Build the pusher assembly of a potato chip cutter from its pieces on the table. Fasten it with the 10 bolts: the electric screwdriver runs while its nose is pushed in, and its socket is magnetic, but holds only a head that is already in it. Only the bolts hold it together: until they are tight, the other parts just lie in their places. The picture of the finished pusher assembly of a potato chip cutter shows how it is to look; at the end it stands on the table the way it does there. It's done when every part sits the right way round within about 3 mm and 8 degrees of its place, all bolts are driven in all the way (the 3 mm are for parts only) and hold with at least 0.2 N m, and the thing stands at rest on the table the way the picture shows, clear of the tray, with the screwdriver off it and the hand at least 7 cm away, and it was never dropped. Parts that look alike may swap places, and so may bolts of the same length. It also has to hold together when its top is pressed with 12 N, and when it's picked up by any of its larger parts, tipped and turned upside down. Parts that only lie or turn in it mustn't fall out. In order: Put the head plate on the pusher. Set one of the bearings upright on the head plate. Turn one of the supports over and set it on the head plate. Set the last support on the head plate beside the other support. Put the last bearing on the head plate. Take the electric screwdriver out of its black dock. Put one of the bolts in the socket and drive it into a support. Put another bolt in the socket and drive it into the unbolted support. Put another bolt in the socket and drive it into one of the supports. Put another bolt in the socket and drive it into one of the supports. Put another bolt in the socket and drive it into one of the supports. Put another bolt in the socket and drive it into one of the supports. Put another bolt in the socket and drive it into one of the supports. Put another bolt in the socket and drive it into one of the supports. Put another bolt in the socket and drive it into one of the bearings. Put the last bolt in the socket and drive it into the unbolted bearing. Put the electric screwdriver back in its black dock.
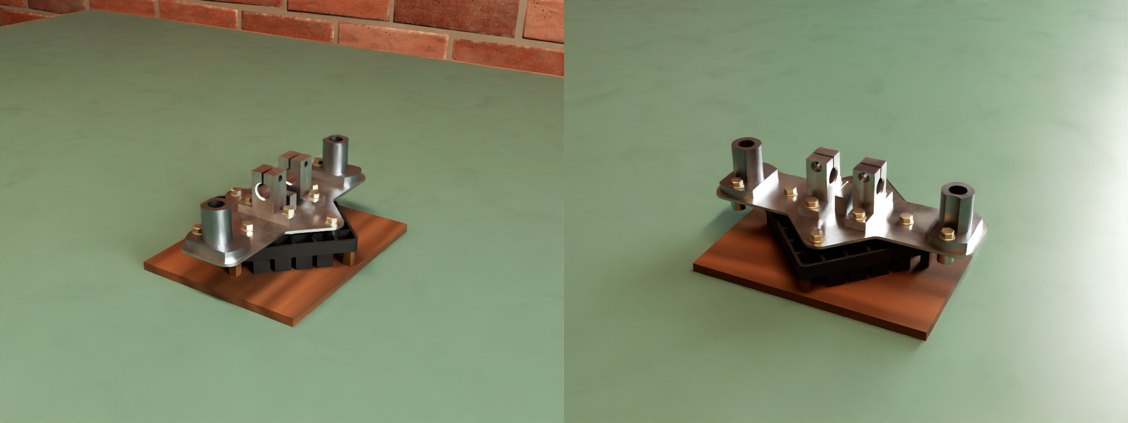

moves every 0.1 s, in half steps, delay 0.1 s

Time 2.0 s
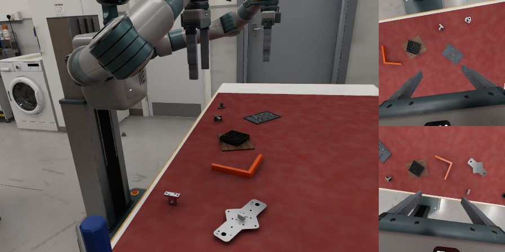C522 R507544458500600500472500404128e465516395 L576550539500600500528500596128e550518611

R498498502 L498498502
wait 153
B500494500
B500480500
B500464501
B500455501
B500455500
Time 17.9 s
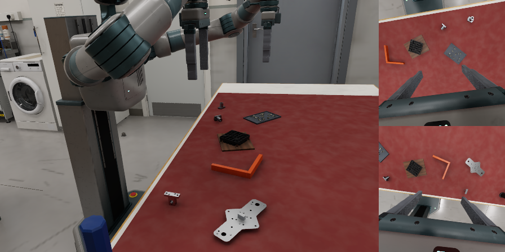C522 R504544449500600500473500404128e462516382 L574550530500600500527500596128e546518598

B500464500
B500480500
hold
hold
hold
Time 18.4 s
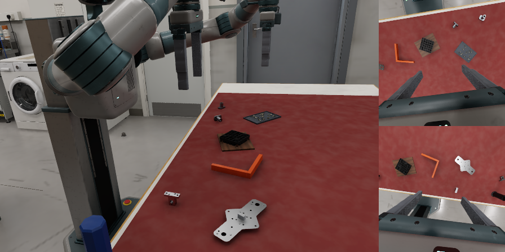C522 R501544436500600501473501404128e460515373 L570550517500600501527500596128e543518590

hold
hold
hold
hold
hold
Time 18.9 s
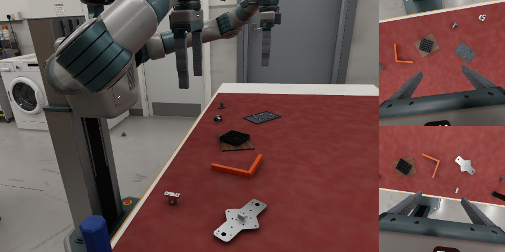C522 R500544435500600501472501404128e459516372 L570550516500600500528500596128e544518589

hold
hold
hold
hold
hold
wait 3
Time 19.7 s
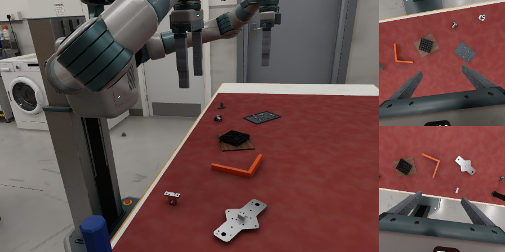C522 R501544436500600500473500404128e459516373 L570550517500600500527500596128e544518589

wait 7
L498496502
R498490502 L498488502
R498474502e502480500 L498474502e500478496
R498456502e502460500 L498458502e502460498
R498442502e502444500 L496442502e502444498
R496434502e502436500 L496434502e502436498
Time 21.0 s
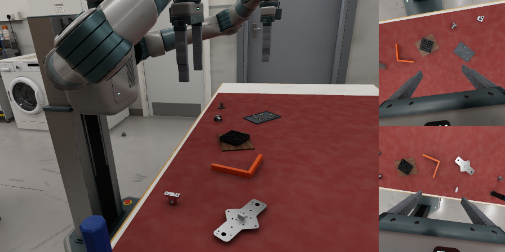C522 R501538436500600500473500404128e459509373 L570543517500600500527500596128e543512589

R498426502e504430500 L498428502e502430496
R498422502e504426500 L498424500e504426496
R498426502e506428498 L498426502e504430498
R498434502e506436496 L498434502e506436498
R498446502e508448496 L498446502e508448498
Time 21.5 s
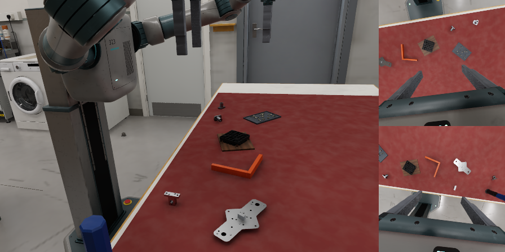C522 R500522436500600500473500404128e459493373 L570527517500600500527500596128e543496589

R498462502e508462496 L498462502e508464498
R498480502
L498492502
hold
hold
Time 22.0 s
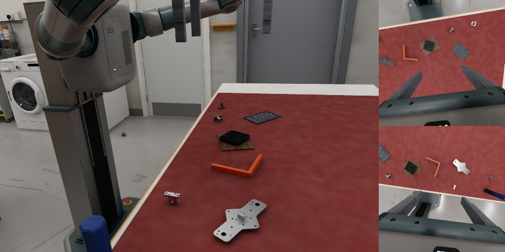C522 R501517436500600500473500404128e459488373 L570522517500600500527500596128e543491589

hold
hold
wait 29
R498498502500500500460
R500502500500500500460 L498498502500498500500
R500506496500502500460e492498496 L500498502500496500500e498490502
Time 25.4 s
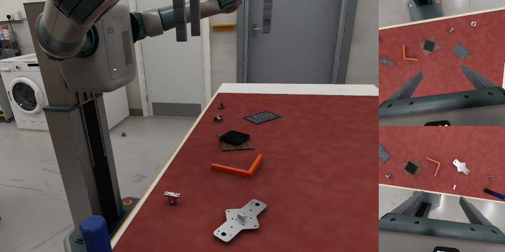C522 R501517436500600500473500404088e459488373 L570522517500600500527500596128e543491589

R504524488500504500472e478494489 L500498506500486500500e494478508
R509544478500508500500e466492483 L500498512500476500500e490470516
R515568468500510500500e455496477 L500498518500464500500e487462524
R523586457500514498500e451498475 L505498522500454500500e483454528
R525598451500514498500e457514477 L505496524498448500500e479448529
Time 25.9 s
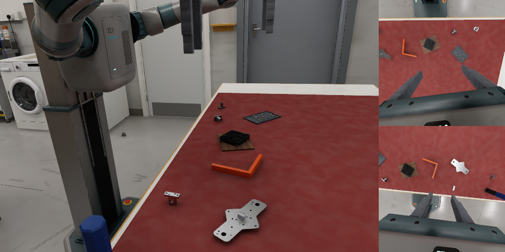C522 R504529430499600500466500406060e451487369 L571522519500600501507499600128e541483593

R527604447500516498500 L505498526498446498500e477446529
R527606445500516498500 L505498526500446498500e477450525
R529606445500518498500 L505498526500446500500
R527606447500516500500 L505498522500450500500
R527608447498516500500 L503500520498458500500e494492512
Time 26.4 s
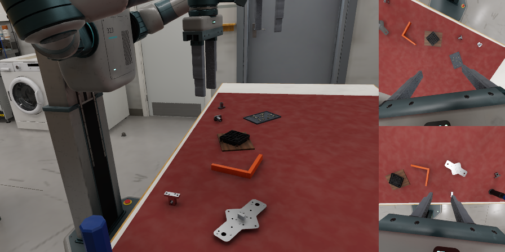C522 R510553417499600501454501411060e445497364 L572522525500600501465500594128e536474599

R527606447498516498500 L500498516498470500500
R527604447498516498500 L498498512500482500500
R525602445500516498500 L498498506500492500500
R527604445500516498500
R526606443498516498500
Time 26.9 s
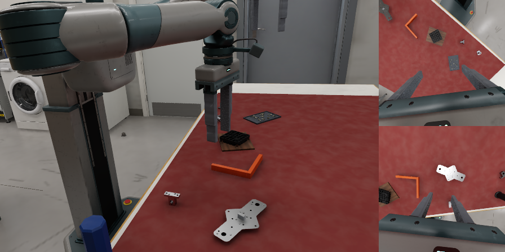C522 R517578405499600501444500417060e443509362 L572522526500600500451500587128e535473601

R527606445498518498500
R527606447498518498500
R527604449500516498500
R525594453500514498500
R521580459498512498500
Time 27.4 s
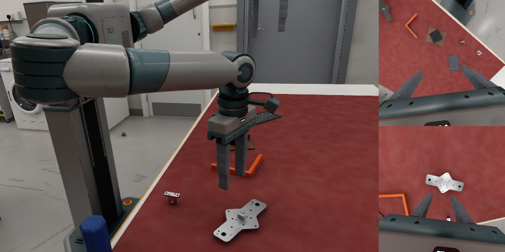C522 R523602392499600501434500425060e444520363 L573522526500600500452500588128e535473601

R515556474498510498500
R510532486
R504512494
hold
hold
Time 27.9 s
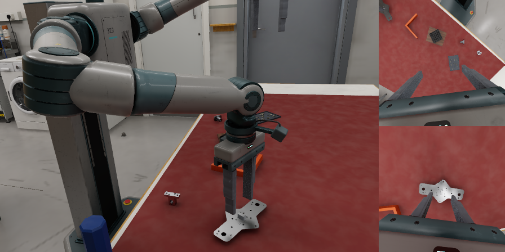C522 R525610388500600500430500428060e445524363 L572522526500600500452500588128e535473601

hold
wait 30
R500498502500500500466
R500502502
R502510502500502500500
R504522500
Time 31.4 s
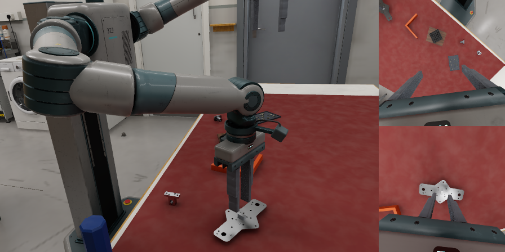C522 R525611388500600500430500428026e446524364 L573522526500600500452500588128e535473601

R506532500
R504536500e516512508
R502532500
R500520500500502498500
R498510502
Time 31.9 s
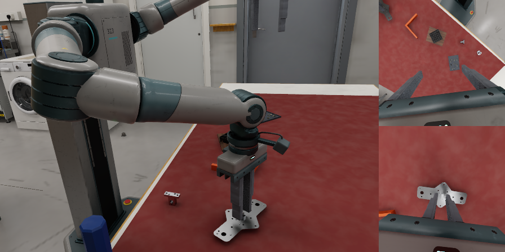C522 R527618388500600500430500429026e448527365 L573522526500600500452500588128e535473601

hold
hold
R500498502500500500474
hold
hold
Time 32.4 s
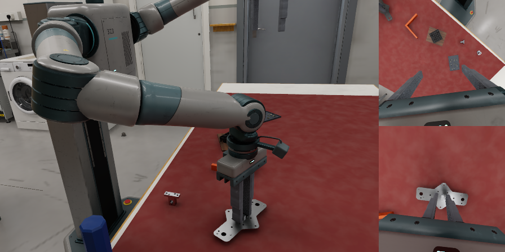C522 R527619388500600501429501429008e448527365 L573522526500600500452500588128e535473601

R498496502
hold
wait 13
R498492502
R498480504
R500464506500502500500
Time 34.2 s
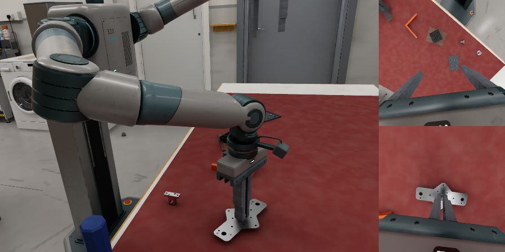C522 R526618388500600501429500429008e447527365 L573522526500600500452500588128e535473601

R500448516500508500500
R501434528500516500500
R503426546500526500500
R508422564500536500500
R510428578500544502500
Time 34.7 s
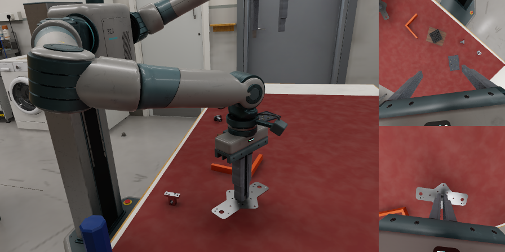C522 R527604395501600500419501441008e448521364 L572522526500600500452500588128e535473601

R508436582500548502500
R508450586500550500500
R508466590500552500500
R507482594500552500500e555494529
R507490594500554500500 Le504500496
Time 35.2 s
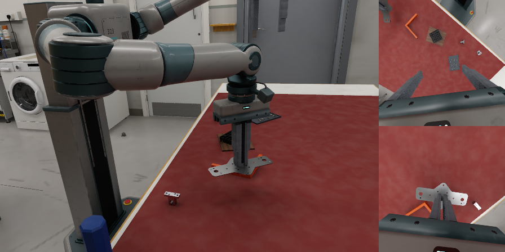C522 R530595414500600500403500477008e458518369 L573522526500600500452500588128e535474601

R507494596500556500500e557500534
R509494598502556500500
R507500596502556500500
R509498596500556500500
R509498596500556500500
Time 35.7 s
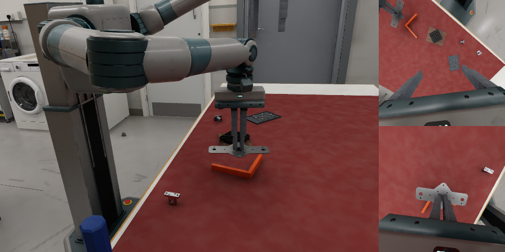C522 R532594436500600500402500520008e471519377 L573522526500600500452500588128e535474601

R509498596500556500500
R509496596500556498500
R507496596500556498500
R507496596502554500500
R509496596502554500500
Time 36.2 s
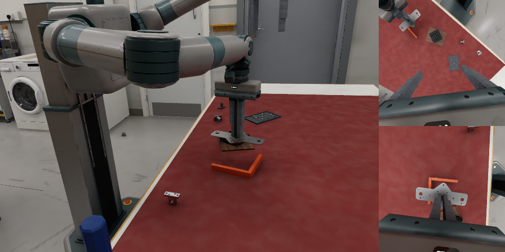C522 R534594457500600500420500560008e484521389 L573522527500600500452500588128e535474601

R509498596502556500500
R509498596500556498500
R509502594500556498500e552504573
R509504594500554500500
R507516592500554500500
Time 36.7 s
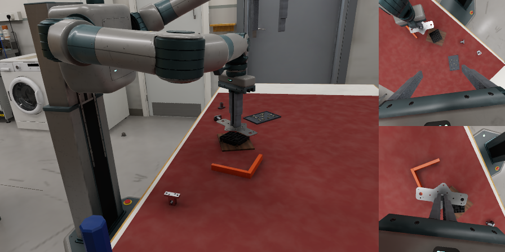C522 R536595479499600500453500588008e496522405 L573522527500600500452500588128e535473601

R504532590500554500500
R506544584500550498500
R506552578502546498500
R506550564502538498500
R503544546502528498500
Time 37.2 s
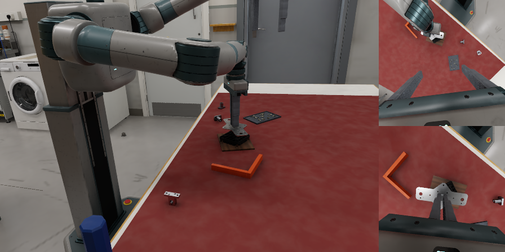C522 R538605498499600500489500599008e503530420 L573522527500600500452500588128e535473601

R501530526500516498500
R498518510500508500500
R498508502
R498502500
hold
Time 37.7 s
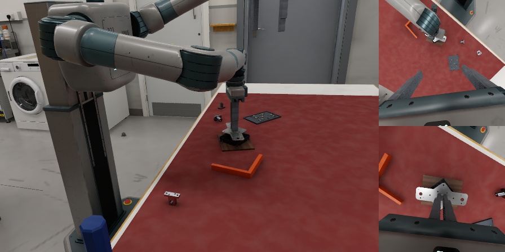C522 R538610501499600500497500600008e504533424 L573522527500600500452500588128e535473601

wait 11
R498498498
R498500496
R498504494
R498506494500502500500
R498506496
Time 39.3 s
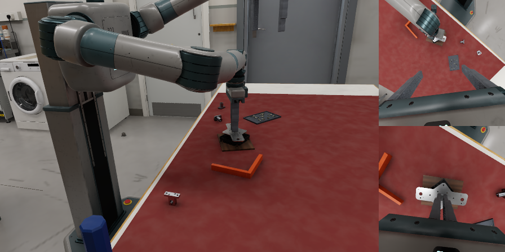C522 R538611500499600500497500600008e504534424 L573522527500600500452500588128e535473601

R498504498
R498504500
R498502500
R498502500
R500500498
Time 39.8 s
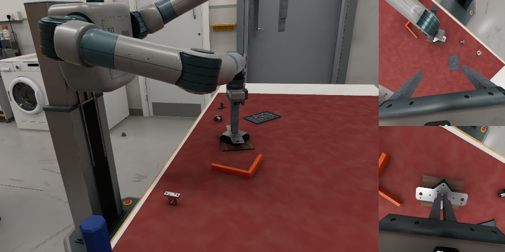C522 R538612500499600500498500600008e503535424 L573522527500600500452500588128e535473601

hold
R498498500
hold
R496496500
R496496498
R498496496
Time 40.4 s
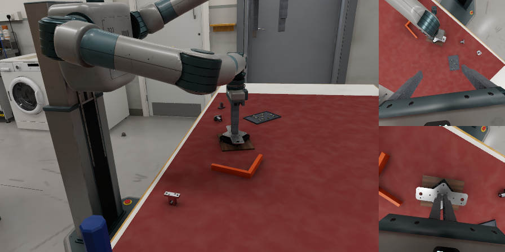C522 R538613500499600500498500600008e503535424 L573522527500600500452500588128e535473601

R498498496
R498500498
R498502500
hold
hold
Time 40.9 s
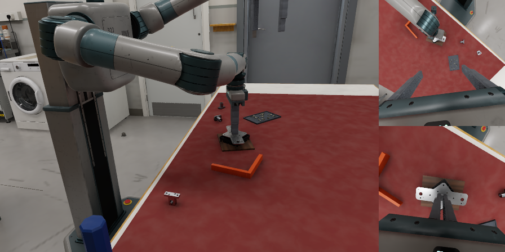C522 R538613500499600500498500600008e503535424 L573522527500600500452500588128e535473601

hold
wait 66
R498498498500500500514
R498498498500500500510
hold
hold
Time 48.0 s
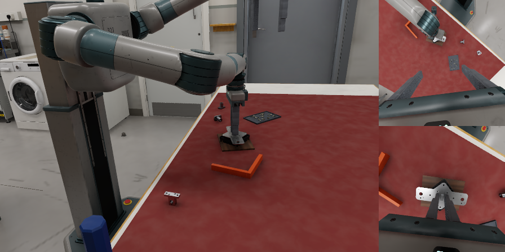C522 R538613500499600500498500600018e503535424 L573522527500600500452500588128e535473601

L496498500500500500460
R498496500 L494502500500502500460
R498488500 L490512504502508500460
R498478500 L480530509504518502461
R496466498 L470548515504528502500
R494458492 L463566521506536504500
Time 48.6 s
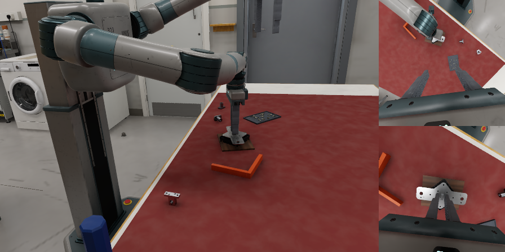C522 R538611500499600500498500600018e504534423 L571526528499600501458498591060e536475603

R485454480500502500500 L457578527506544506500
R473458459500504502500 L453586529506548506500
R462464437502506504540 L451586529506548506500
R450474415502510506540 L449586529506548508500e505546524
R441484400502512508526e447490405 L451588527506548508500
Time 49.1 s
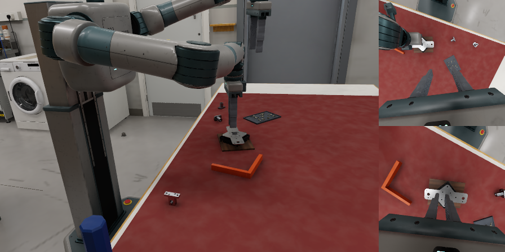C522 R534602492498600501501499600050e499529412 L561545534497600507492493599060e537486611

R437490392502512508500 L451588527506548510500
R435494392502512510500 L453588527506548510500
R435496392500510510500 L453588531506548510500
R435498392500512510500 L453586531504548510500
R433498392500512510500 L451586531504548512500
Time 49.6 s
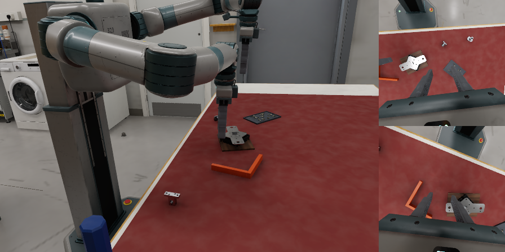C522 R520600468492600503510498600060e483528390 L551565541494599513530489595060e538497616

R433500392500512508500 L451588529504546512500
R433500392500512508500e408490422 L449590529504546512500e502548508
R435498392500512510500 L451590529504548512500
R437498392500512510500 L451588531504548514500
R435498392500510510500 L453586531502546514500
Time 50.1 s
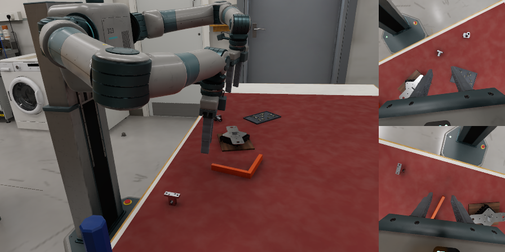C522 R506600443487599505520498598060e461526371 L540586548491598519564491576060e538508618

R435500392500510508500 L453586531502546514500
R435504394500512508500 L457582529502544514500
R437512396500512508500e403490461 L461572525502538512500
R441520402500510508500 L471556521500530510500e500530498
R450522413498508508500 L480536515500520506500
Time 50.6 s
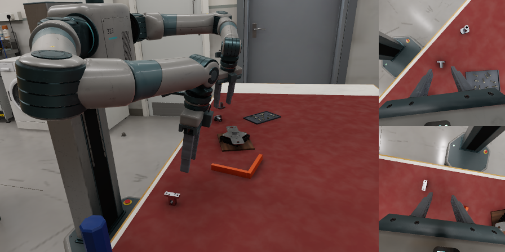C522 R492602419481598507528498596060e437524360 L531604554488596525586498551060e538519619

R458516433498508506500e444498486 L490518508500510504500
R473510457 L496506504500504502500
R485506476 L498502502
hold
R498498498
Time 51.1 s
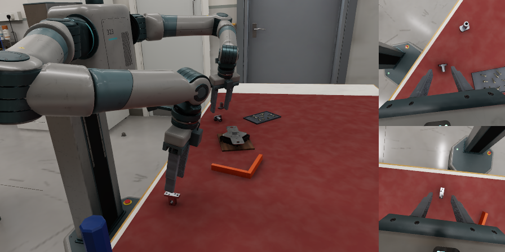C522 R485606407478597508532500595060e428524358 L529608555487596526589500545060e538519619

hold
hold
hold
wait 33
L498498502500500500480
L498500502502500500500
